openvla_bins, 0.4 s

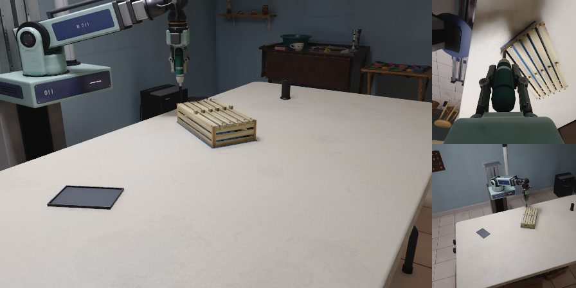R -130 -272 1452, 1 92 39, 99 5 -15, 30. Base. Camera 449, -1 -94 -35

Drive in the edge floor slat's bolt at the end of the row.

128 131 129 128 128 128 1 128 128 128
